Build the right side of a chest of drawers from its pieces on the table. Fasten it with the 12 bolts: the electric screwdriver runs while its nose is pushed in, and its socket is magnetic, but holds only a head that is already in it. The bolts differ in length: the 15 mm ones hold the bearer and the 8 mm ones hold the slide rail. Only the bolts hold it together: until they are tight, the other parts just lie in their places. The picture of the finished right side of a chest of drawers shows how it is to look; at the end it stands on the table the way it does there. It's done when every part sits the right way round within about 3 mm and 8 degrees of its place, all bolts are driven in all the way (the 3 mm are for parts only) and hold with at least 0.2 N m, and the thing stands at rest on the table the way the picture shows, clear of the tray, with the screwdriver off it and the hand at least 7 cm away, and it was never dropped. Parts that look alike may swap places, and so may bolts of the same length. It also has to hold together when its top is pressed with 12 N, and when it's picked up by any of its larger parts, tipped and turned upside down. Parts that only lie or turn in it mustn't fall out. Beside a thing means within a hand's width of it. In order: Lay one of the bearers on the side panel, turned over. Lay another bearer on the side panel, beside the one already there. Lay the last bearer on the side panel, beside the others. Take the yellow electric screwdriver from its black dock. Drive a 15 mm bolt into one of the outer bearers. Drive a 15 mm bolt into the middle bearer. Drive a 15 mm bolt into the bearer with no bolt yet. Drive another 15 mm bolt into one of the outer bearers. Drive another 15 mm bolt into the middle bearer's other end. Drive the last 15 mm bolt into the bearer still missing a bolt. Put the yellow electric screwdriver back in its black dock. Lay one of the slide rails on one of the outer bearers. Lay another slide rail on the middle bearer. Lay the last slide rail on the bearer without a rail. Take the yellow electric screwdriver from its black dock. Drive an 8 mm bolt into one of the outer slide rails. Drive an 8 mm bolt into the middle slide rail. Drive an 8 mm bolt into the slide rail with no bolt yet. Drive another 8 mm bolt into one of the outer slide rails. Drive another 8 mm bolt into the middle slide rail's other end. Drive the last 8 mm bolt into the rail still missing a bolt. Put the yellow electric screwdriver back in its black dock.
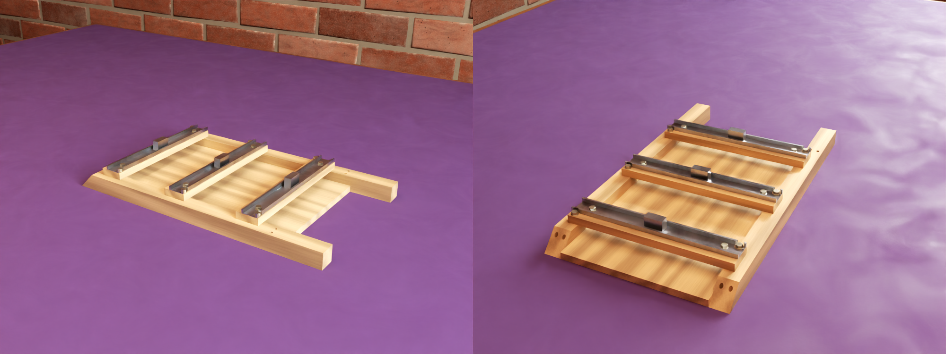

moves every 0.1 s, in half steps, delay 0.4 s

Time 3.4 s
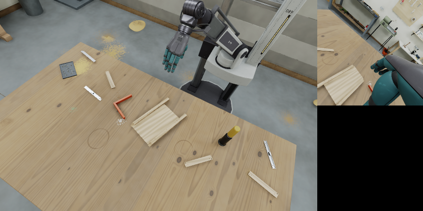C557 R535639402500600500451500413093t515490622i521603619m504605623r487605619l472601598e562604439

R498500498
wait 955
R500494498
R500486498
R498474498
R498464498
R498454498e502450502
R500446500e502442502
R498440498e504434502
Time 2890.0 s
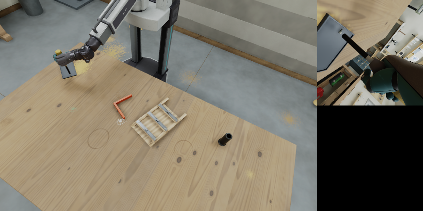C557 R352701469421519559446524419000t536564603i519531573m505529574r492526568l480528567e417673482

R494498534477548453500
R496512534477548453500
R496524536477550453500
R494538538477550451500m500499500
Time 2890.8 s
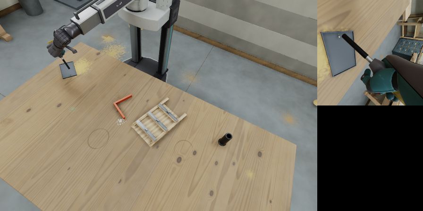C557 R353705483493567574425546452000t536564603i519531574m506529574r491526568l480528567e391653480

R493564522486528475500i501500494
R495558516491520485500
R499546510493510490500m500501499
R498524504
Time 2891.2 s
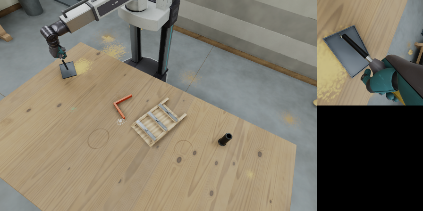C557 R354717490535572560429562467000t536564603i519531574m506528574r491526568l480528567e373659488

hold
R500498500500500502500
Rr501501492
Rm499500500
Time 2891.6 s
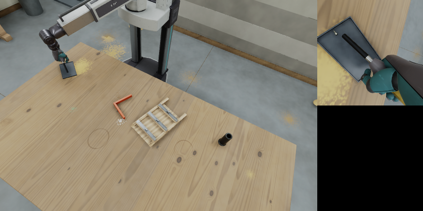C557 R354727492547571553432567471000t536564603i519532574m506529574r491526568l480528567e366667492

hold
hold
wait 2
Rm501500500r500501492
hold
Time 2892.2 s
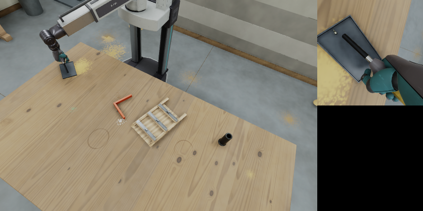C557 R354727493546571553431566471000t536564603i519531574m505529574r491526568l480528567e367667492

Ri501499493
Rr499501491
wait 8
Rr500501492
hold
hold
hold
Ri502498493
hold
Rm499500499
hold
hold
Ri501499493r501501491
hold
Rm501500500
hold
hold
hold
Rr500501491
Ri500499493
hold
hold
Rr499501491
hold
Rm500500499
hold
Ri501499493
hold
hold
hold
hold
Rr500501491
hold
Rm499500500
hold
hold
R502498500500502502500
R506500500500506502500
R510500501498508500500m501500499r501501492
R510500501498506500500
R510500501500506500500
R510500499500506500500
R510500499500506500500i502499493
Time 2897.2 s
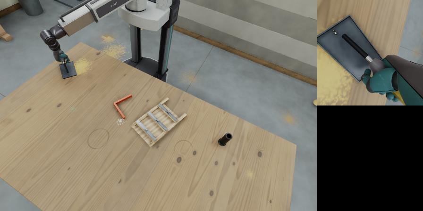C557 R355727493548571551430566473000t536564603i519531574m505529574r492526568l480528567e368667493

R510500499498506502500
R510500499498506502500r500501491
R510498499500506500500
R510500499500508500500
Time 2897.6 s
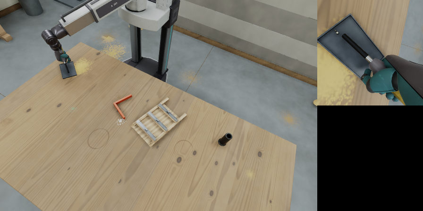C557 R358728493550571549429566476000t536564603i519531573m506529574r492526568l480528567e369667493

R510502499500508500500
R510502499500506500500i501500493r499501491
R508502498
R504504498
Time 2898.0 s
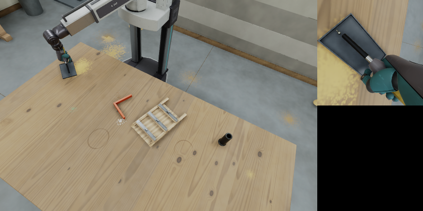C557 R360728493552572546428566479000t536564603i519531574m506529574r492526568l480528567e371667494

R500504498
R500504498
R500504498
R498504498
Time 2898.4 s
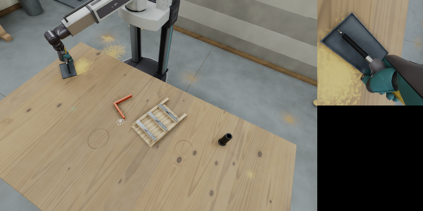C557 R362729493554571545427566481000t536564603i519532573m506529574r491526568l480528567e372668494

R498504500i500499493
R500498500
hold
Rr500501492
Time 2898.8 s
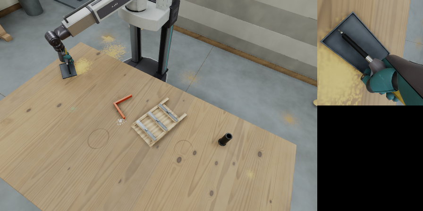C557 R362730492554571545427566481000t536564603i519532573m506529574r491526568l480528567e372669493

Rm499500500
hold
Ri501499494
hold
Rm501500500
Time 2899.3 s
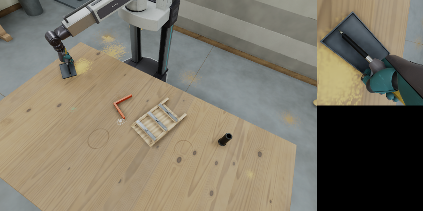C557 R362730492554571545427566481000t536564603i519532573m506529574r492526568l480528567e372669494

hold
hold
Rr501500491
hold
hold
hold
hold
hold
Rr500501492
Ri501498494
hold
hold
hold
Rr499501491
hold
hold
hold
hold
Rm499500499
Ri502499493
hold
Rr500501492
hold
Ri501499493m501500499
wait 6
Rr501501491
hold
R498500498i500500493
R498500494
R500500492
R502500492
R502498494500502502500r500501492
R502498494
hold
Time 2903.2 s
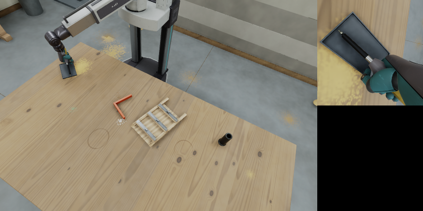C557 R362730492554571545427566481000t536564603i519532573m506529574r492526568l480528567e372669493

R502500494i501499494m500501500r499501491
R502500494
hold
R500500500
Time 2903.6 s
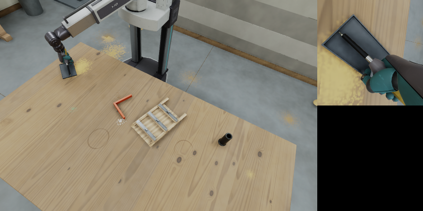C557 R362730491554572544427566482000t536564603i519532573m506529574r492526568l480528567e373669492

hold
Rm500499500
hold
hold
